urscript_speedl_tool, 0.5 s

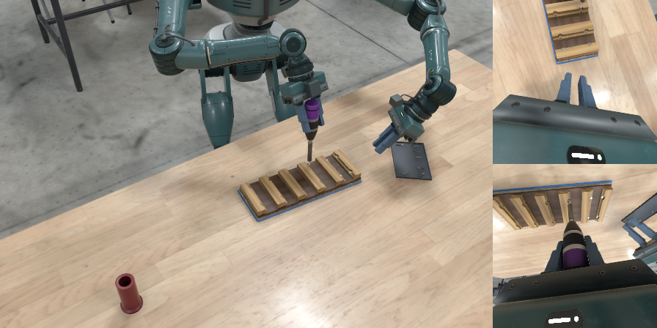R 171 776 942, 28 88 -39, 81 0 59, 36. L 360 868 962, -57 82 -8, -4 7 100, 14. Base. Camera 949, 0 70 72, 100 -1 0

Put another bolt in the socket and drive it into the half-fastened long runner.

speedl(in_tool([-0.001, 0.001, 0.002, 0.00, 0.00, 0.00]), a=5) # right
rq_move(255) # right
speedl(in_tool([-0.199, -0.024, -0.087, -0.15, -0.96, 0.13]), a=5) # left
rq_move(222) # left
set_base([0.000, 0.000, 0.000])
